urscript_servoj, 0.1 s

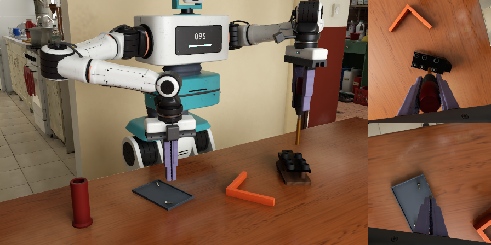R joints 79 64 -92 113 -96 81 -109, 399 -291 46, -4 3 -100, 37 93 1, 3. L joints 97 17 -83 73 -86 101 132, 527 79 219, 0 0 -100, -96 26 0, 32. Torso joints 319. Base. Camera 1189 -802 480, -78 55 -29, 58 82 0
servoj([1.3871, 1.1138, -1.6114, 1.9638, -1.6763, 1.4204, -1.9099]) # right
rq_move(250) # right
servoj([1.6945, 0.3008, -1.4554, 1.2790, -1.5030, 1.7555, 2.2961]) # left
rq_move(192) # left
set_torso([0.319])
set_base([0.000, 0.000, 0.0000])

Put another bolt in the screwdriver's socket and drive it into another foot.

servoj([1.3967, 0.9922, -1.5635, 1.8101, -1.5177, 1.4769, -1.7234]) # right
rq_move(254) # right
servoj([1.6959, 0.3010, -1.4546, 1.2806, -1.5023, 1.7565, 2.2978]) # left
rq_move(211) # left
set_base([0.000, 0.000, 0.0002])
